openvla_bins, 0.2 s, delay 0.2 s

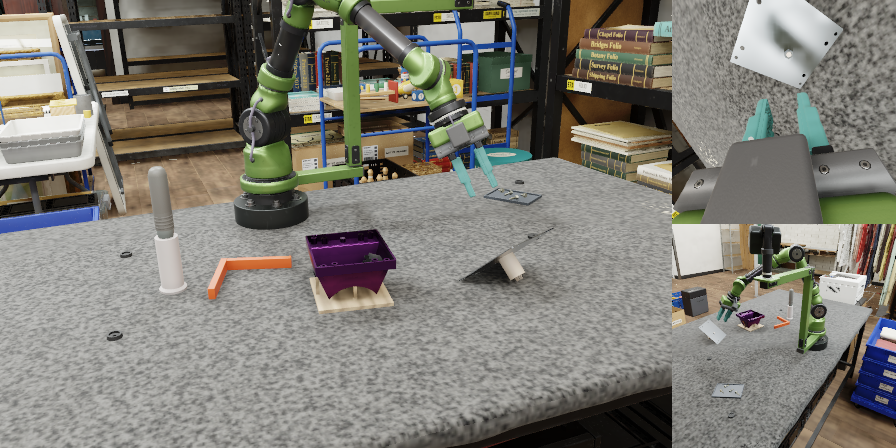R 257 -68 1102, 42 91 0, -88 41 23, 30. Camera 467, -4 -94 -34

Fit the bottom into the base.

131 148 122 117 143 122 81
